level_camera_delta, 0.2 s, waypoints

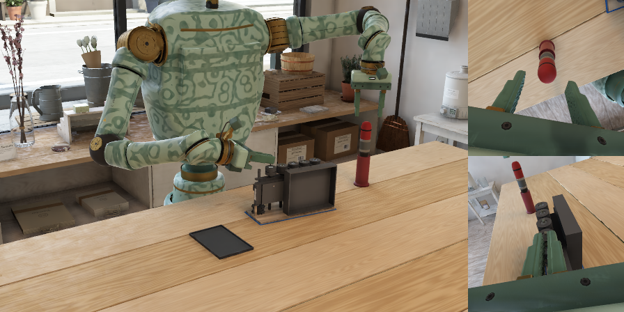R 98 524 1506, 88 27 38, 40 -1 -92, 6. L 402 450 1721, 1 100 1, -99 1 11, 56. Base. Camera 680, 0 32 95, 100 -1 0

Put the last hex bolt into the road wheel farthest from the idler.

R503502501500500500494 B500500500
